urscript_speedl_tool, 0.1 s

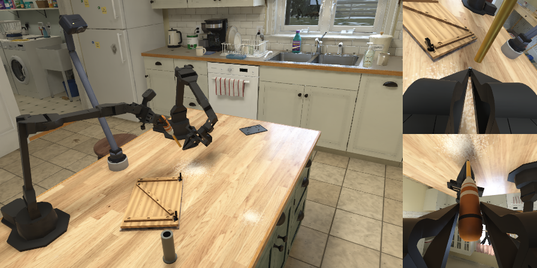R -194 514 1186, 67 57 47, -61 7 79, 31. L -113 673 1231, -72 57 -40, -63 -29 73, 2. Camera 784, -2 44 90, 100 5 0

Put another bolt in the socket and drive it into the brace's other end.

speedl(in_tool([0.000, 0.000, 0.000, 0.00, 0.00, 0.00]), a=5) # right
rq_move(152) # right
speedl(in_tool([0.018, 0.009, -0.002, 0.02, 0.00, 0.02]), a=5) # left
rq_move(255) # left
